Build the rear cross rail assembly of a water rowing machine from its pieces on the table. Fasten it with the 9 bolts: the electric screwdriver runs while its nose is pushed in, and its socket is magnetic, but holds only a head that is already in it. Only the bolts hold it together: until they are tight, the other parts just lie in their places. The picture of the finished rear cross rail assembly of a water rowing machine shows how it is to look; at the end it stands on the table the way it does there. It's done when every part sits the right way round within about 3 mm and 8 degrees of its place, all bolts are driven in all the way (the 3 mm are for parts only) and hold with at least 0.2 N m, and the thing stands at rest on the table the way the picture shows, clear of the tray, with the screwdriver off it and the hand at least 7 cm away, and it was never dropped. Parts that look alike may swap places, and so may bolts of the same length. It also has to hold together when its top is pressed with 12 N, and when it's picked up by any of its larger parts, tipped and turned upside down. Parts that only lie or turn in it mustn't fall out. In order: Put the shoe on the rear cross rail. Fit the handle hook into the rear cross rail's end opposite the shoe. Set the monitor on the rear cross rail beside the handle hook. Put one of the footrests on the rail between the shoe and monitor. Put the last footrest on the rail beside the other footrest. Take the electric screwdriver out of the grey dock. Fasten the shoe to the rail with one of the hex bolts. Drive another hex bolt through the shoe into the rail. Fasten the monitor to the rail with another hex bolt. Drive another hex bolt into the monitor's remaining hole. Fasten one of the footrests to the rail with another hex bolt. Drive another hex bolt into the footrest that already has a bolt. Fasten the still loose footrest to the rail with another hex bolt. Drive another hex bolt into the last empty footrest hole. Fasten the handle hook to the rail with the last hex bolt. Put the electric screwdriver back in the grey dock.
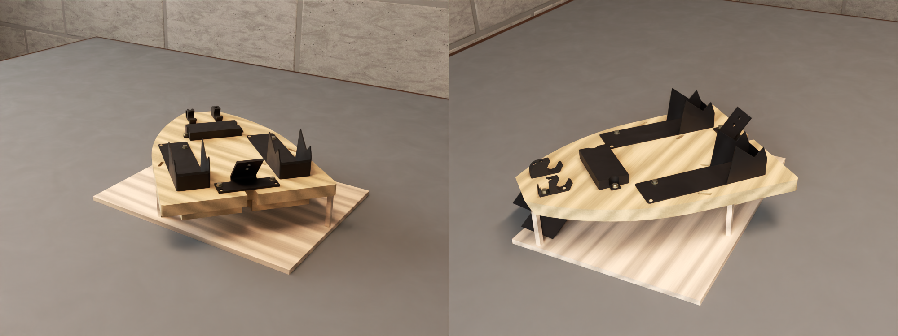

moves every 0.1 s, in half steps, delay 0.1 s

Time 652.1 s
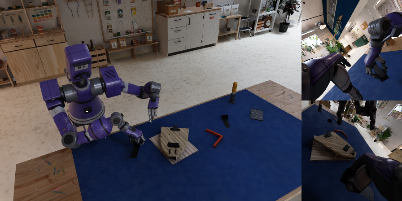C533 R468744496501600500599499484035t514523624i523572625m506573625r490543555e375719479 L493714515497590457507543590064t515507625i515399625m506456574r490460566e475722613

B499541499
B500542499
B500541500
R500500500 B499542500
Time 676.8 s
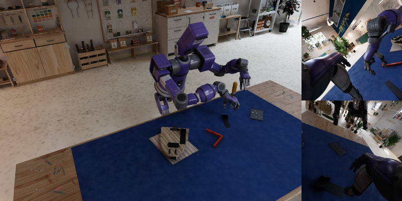C533 R637742576501600501599499486056t515511624i524582625m506582625r490540566e542706553 L664714598497590457508543590064t515507625i515399625m506456574r490460566e646722696

R481556540497494501500
R479554537497494501500
R481546532499494502500
R489528520
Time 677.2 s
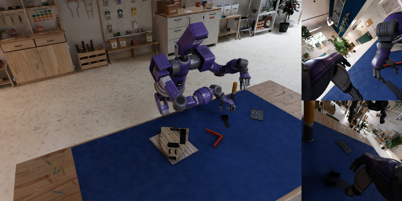C533 R633753584500600500600500491056t515511624i524582625m506582625r490540566e540713555 L664714598497590457508543590064t515507625i515399625m506456574r490460566e646722696

R497512510500498500500
hold
hold
hold
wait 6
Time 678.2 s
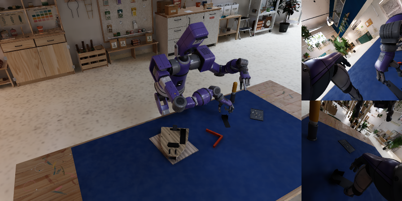C533 R632755585500600500600500492056t515511624i524582625m506582625r490540566e539715556 L664714598497590457508543590064t515507625i515399625m506456574r490460566e646722696

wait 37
R506510508500498500500
R513522519500496500500
R518532529500494500500
R522536530498492499500
R517540526
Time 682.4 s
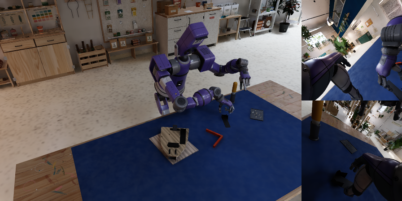C533 R634759589500600500600500494056t515511624i524582625m506582625r490540566e541717558 L664714598497590457508543590064t515507625i515399625m506456574r490460566e646722696

R510538514500496500500e506510513
R504536506
R502534501
R499530502
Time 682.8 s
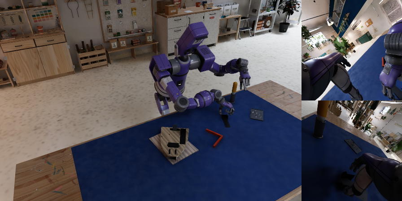C533 R637768592500600500600500498056t515511624i524582625m506582625r490540566e544720562 L664714598497590457508543590064t515507625i515399625m506456574r490460566e646722696

R500526500
R498522499
R499516497
R501510498
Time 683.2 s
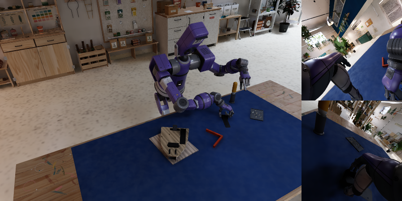C533 R636773593500600500600500498056t515511624i524582625m506582625r490540566e543722563 L664714598497590457508543590064t515507625i515399625m506456574r490460566e646722696

hold
hold
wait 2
Rt500506500i500495500m500495500
Rt500511500i500489500m500490500
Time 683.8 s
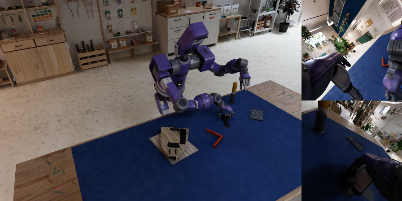C533 R636774592500600500600500498056t515512624i524582625m506582625r490540566e543722563 L664714598497590457508543590064t515507625i515399625m506456574r490460566e646722696

Rt500511500i500488500m500488500
Rt501504500i500499500m500499500
Rt501508499i499498499m500498499r500500498
Rt501514497i499495498m500496498r500500497
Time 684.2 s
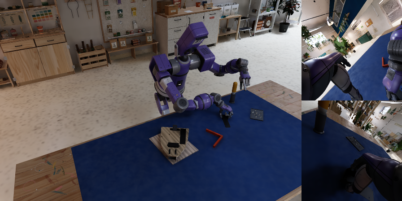C533 R637774592500600500600500498038t515520624i524574626m506574625r490540566e543722563 L664714598497590457508543590064t515507625i515399625m506456574r490460566e646722696

hold
Rt501512498i500493499m500493499r500500497
Rr500500497
hold
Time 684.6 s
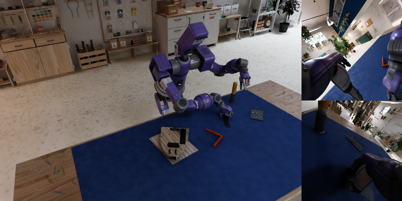C533 R636774592500600500600500498035t515523624i524573625m507573625r490540562e543722563 L664714598497590457508543590064t515507625i515399625m506456574r490460566e646722696

Rr500500497
Rt501513497
Rr500501497
R500494500
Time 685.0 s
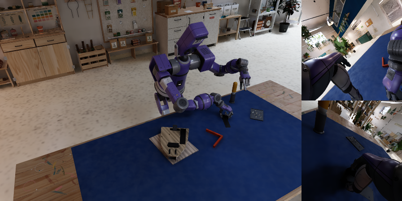C533 R636774592500600500600500498035t515523624i524573625m507573625r490540559e543722563 L664714598497590457508543590064t515507625i515399625m506456574r490460566e646722696

R500486500r500501498
R500474500r500501499
R500462500r500501499
R491450495r500502499e499476479
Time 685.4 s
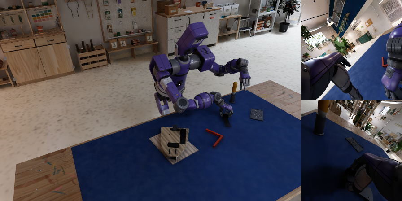C533 R637769592500600500600500498035t515523624i524573625m507573625r490542556e543721562 L664714598497590457508543590064t515507625i515399625m506456574r490460566e646722696

R473436485
R452432472500502500500
R433438459500504500500
R421448453m499494498
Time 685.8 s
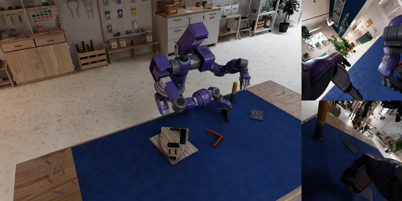C533 R630757588500600500600500497035t515523624i524573625m507573625r490544556e539716557 L664714598496590457508543590064t515507625i515399625m506456574r490460566e646722696

R415452451499504502500e419472457
R416458449
R416462447502504501500
R412466446502504501500
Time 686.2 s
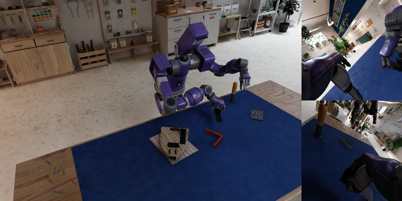C533 R613748578500600499600500494035t515523624i524573625m506573625r490544555e523711548 L664714598496590457508543590064t515507625i515399625m506456574r490460566e646722696

R409470449e401468482
R407472449499504502500
R406474446
R409478445501504503500
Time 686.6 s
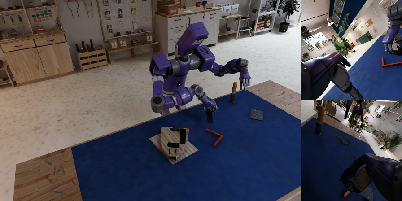C533 R594741567501600499600499491035t515523624i524573625m506573625r490544555e502705544 L664714598496590457508543590064t515507625i515399625m506456574r490460566e646722696

R409484445502504501500m500494498
R405488444500504500500
R404492445500504500500e393460537
R407498449501504503500
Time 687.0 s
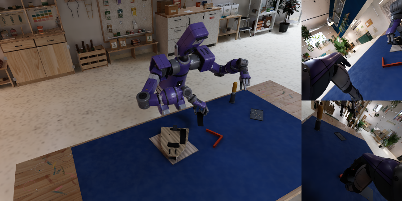C533 R575738555501600500599499489035t515523624i524573625m506573625r490544555e479699548 L664714598496590457508543590064t515507625i515399625m506456574r490460566e646722696

R406504446499504502500
R408510447500504500500
R409512445500504500500
R414514449500504500500
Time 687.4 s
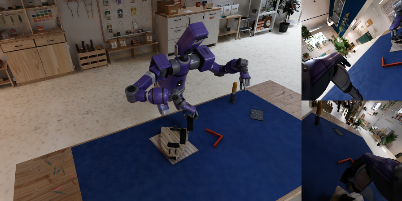C533 R555739544501600500599499486035t515523624i524573625m506573625r490544555e459692557 L664714598496590457508543590064t515507625i515399625m506456574r490460566e646722696

R424514456502504501500
R442512466501504503500
R461508477
R481504487
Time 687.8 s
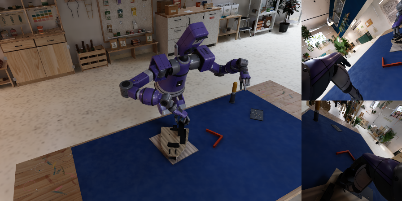C533 R541741536500600500599500483035t515523624i524573625m506573625r490544555e449686566 L664714598496590457508543590064t515507625i515399625m506456574r490460566e646722696

hold
R498500499
R500500500
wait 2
B497495500
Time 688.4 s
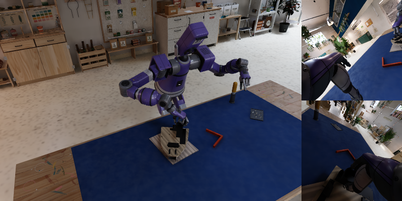C533 R539742535500600500599500483035t515523624i524573625m506573625r490544555e448686567 L664714598497590457508543590064t515507625i515399625m506456574r490460566e646722696

B491488500
B485480500
R493498502499500497500 B480473500
B477469501
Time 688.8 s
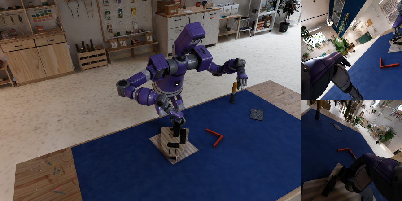C533 R532742536500600500599500483035t515523624i524573625m506573625r490544555e443686568 L657714600496590457508543590064t515507625i515399625m506456574r490460566e641722697

B477468501
B479470500
B482475500
B487483500
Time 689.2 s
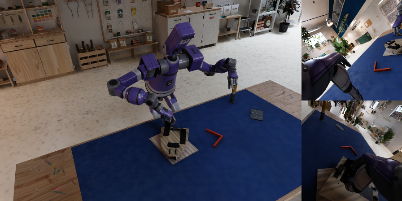C533 R516741539501600499599499483035t515523624i524573625m506573625r490544555e427686571 L641714603497590457508543590064t515507625i515399625m506456574r490460566e625722700

B494492500
hold
hold
hold
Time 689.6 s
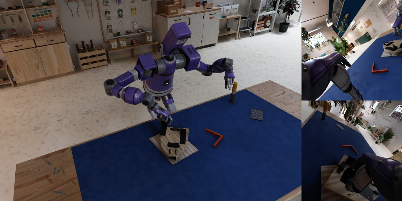C533 R513741540500600500599499483035t515523624i524573625m506573625r490544555e421686573 L638714604497590457507543590064t515507625i515399625m506456574r490460566e620722702

hold
hold
hold
Ri499494499
hold
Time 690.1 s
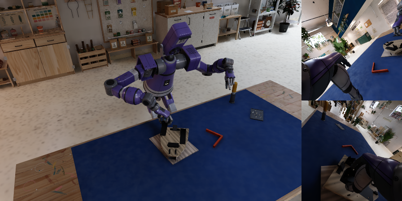C533 R513741540500600500599500483035t515523624i524573625m506573625r490544555e422686572 L638714604497590457508543590064t515507625i515399625m506456574r490460566e620722702

R500500500
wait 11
R502506501
R506520502500496500500
R508534502498494499500
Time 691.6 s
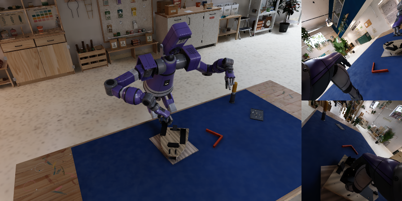C533 R513742540500600499599500483035t515523624i524573625m506573625r490544555e422686572 L638714604497590457508543590064t515507625i515399625m506456574r490460566e620722702

R508544502
R506546502497496501500
R503544503
R502536501
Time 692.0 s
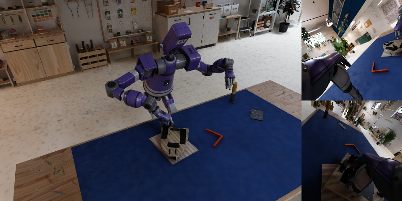C533 R514750540500600499599500487035t515523624i524573625m506573625r490544555e424689571 L638714604497590457508543590064t515507625i515399625m506456574r490460566e620722702

R498530499
R500520500
R499510502
hold
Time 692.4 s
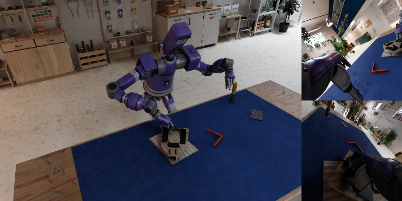C533 R515756540500600498599500487035t515523624i524573625m506573625r490544555e424691571 L638714604497590457508543590064t515507625i515399625m506456574r490460566e620722702

hold
hold
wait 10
R501500498
R501502498502502501500
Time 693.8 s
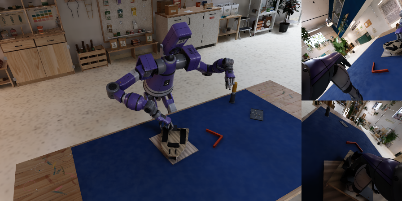C533 R514757540500600498599500487035t515523624i524573625m506573625r490544555e424691571 L638714604497590457508543590064t515507625i515399625m506456574r490460566e620722702

R501502496
R501504498503500499500
R500504500t500513497
R500506500
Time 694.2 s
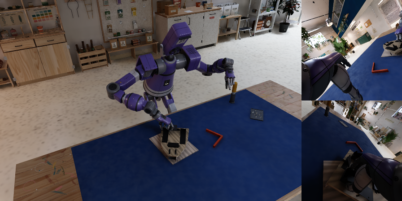C533 R515757540500600500599500487035t515523624i524573625m506573625r490544555e425692570 L638714604497590457508543590064t515507625i515399625m506456574r490460566e620722702

R500506500
R500506500
hold
R500504500
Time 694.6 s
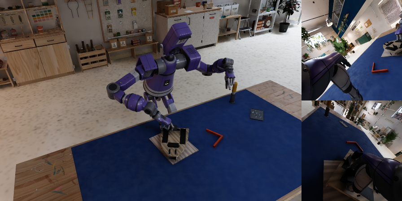C533 R515758540501600500599499487034t515523624i524573625m506573625r490544555e425692570 L638714604497590457508543590064t515507625i515399625m506456574r490460566e620722702

hold
Ri499493499m500493498
hold
Rt501512497
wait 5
Rt501511498
Rt500505499i500497499m500497499
Rt500499500i500501500m500501500
hold
Rt500499500i500502500m500502500
R500500500t500498500i500502500m500502500
Rt500497500i500503500m500503500
Rt500491500i500506500m500507500r500498504
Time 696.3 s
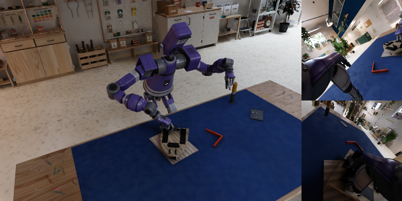C533 R515759540500600500599500487037t515522624i523575625m506574625r490544555e425692570 L638714604497590457508543590064t515507625i515399625m506456574r490460566e620722702

Rm500505500r500499505
Rr500499505
Rr500499505
Rt500498501m500501501r500499505
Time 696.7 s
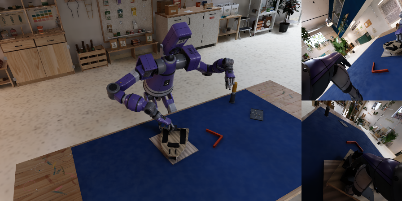C533 R515759540500600500599500487050t515514624i523580625m506580625r490542561e425692570 L638714604497590457508543590064t515507625i515399625m506456574r490460566e620722702

Rr500499504
Rr500499503
hold
hold
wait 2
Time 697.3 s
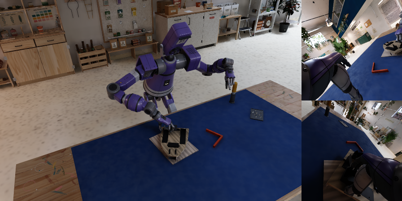C533 R515759540500600500599500487053t515513625i523580625m506581626r490540566e425692570 L638714604497590457508543590064t515507625i515399625m506456574r490460566e620722702

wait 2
R500498500
R502492501
R502482501
R502472501
R499464497
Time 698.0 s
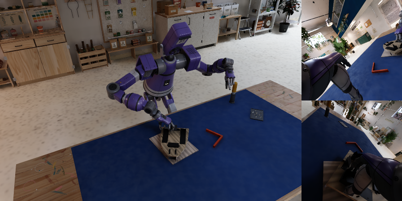C533 R515756540501600500599499487053t515513625i523580625m506581626r490540566e425692570 L638714604497590457508543590064t515507625i515399625m506456574r490460566e620722702

R497458495
R495454490t500499500i500502501m500501500
R487452477
R479456468i500502500
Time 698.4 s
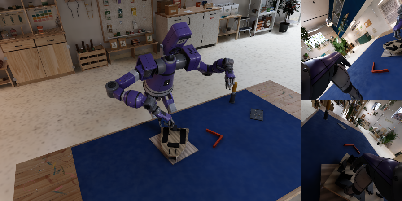C533 R514747539500600500599499487054t515512625i524581626m506581626r490540566e424689571 L638714604497590457508543590064t515507625i515399625m506456574r490460566e620722702

R479464468m500501500
R485474474
R492486487
hold
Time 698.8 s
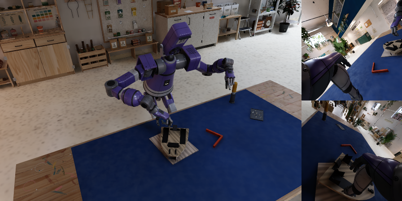C533 R511740533501600500599499487055t515512625i524582625m506582626r490540566e423687571 L638714604497590457508543590064t515507625i515399625m506456574r490460566e620722702

hold
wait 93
B500501500
B499503500
B498506500
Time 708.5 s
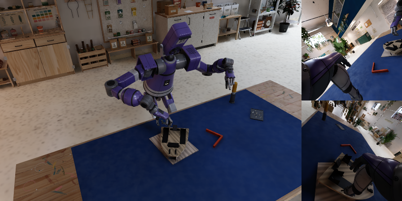C533 R511740533501600500599499487055t515512625i524583625m506582626r490540566e423687571 L638714604497590457508543590064t515507625i515399625m506456574r490460566e620722702

B498508500
B497511500
B497513500
B496515500
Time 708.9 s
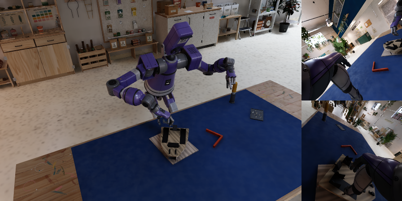C533 R513740535501600500599499487055t515512625i524583625m506582626r490540566e426687573 L641714606497590458508543590064t515507625i515399625m506456574r490460566e622722704

B495517500
B494519500
B494521500
B494523500
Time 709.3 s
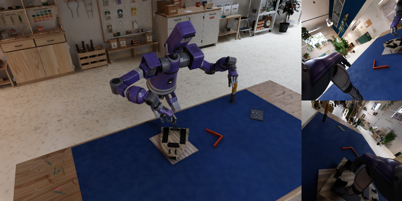C533 R519740540501600500599499487055t515512625i524583625m506582626r490540566e431687578 L646714611497590457508543590064t515507625i515399625m506456574r490460566e628722708

B494525500
B493527501
B492529501
B491531500
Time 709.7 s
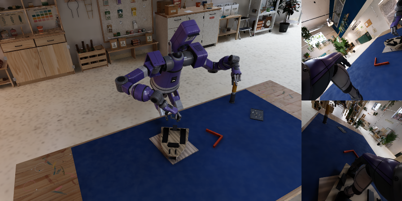C533 R528740547501600500599499487055t515512625i524583625m506582626r490540566e439687585 L655714618497590458507543590064t515507625i515399625m506456574r490460566e636722715

R500500500 B491533500
B491534500
B491534500
B490536500
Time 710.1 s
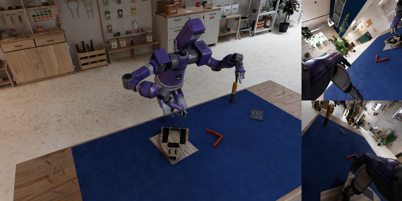C533 R540740558500600500599499487055t515512625i524583625m506582626r490540566e453687596 L667714629497590457507543590064t515507625i515399625m506456574r490460566e650722727

B490538500
B489538500
B489539500
B489541501
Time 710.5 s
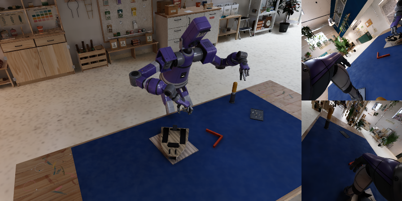C533 R551740567500600500599500487055t515512625i524583625m506582626r490540566e462687604 L678714638497590458507543590064t515507625i515399625m506456574r490460566e659722735

B489541501
B489542500
B489541500
B488542500
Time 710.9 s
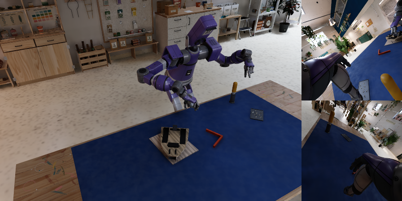C533 R565740579500600500599500487055t515512625i524583625m506582626r490540566e476687615 L692714650497590457507543590064t515507625i515399625m506456574r490460566e672722746

B488543501
B488542500
B489543500
B489543500
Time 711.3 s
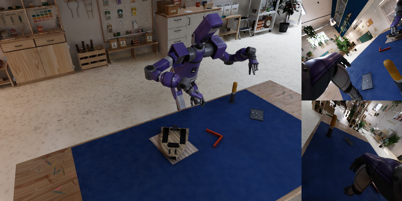C533 R579740590500600500599499487055t515512625i524583625m506582626r490540566e490687627 L706714662497590457507543590064t515507625i515399625m506456574r490460566e686722758

B489541501
B488541500
B489540500
B489540500
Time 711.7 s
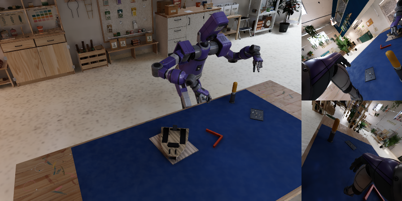C533 R593740602500600500599499487055t515512625i524583625m506582626r490540566e504687639 L720714674497590457507543590064t515507625i515399625m506456574r490460566e700722770

B490539501
B490538500
B490536500
B490535500
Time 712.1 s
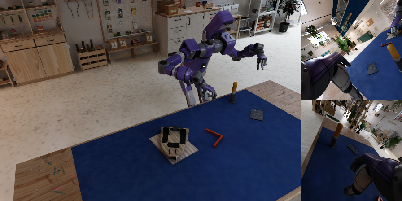C533 R606740613500600500599500487055t515512625i524583625m506582626r490540566e517687650 L733714685497590457507543590064t515507625i515399625m506456574r490460566e713722781

B491534500
B491532500
B492530500
B492529501
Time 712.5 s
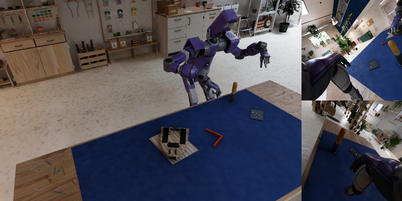C533 R617740622500600500599500487055t515512625i524583625m506582626r490540566e528687659 L744714694497590457507543590064t515507625i515399625m506456574r490460566e724722791

B492527501
B493526500
B494524500
B494521500
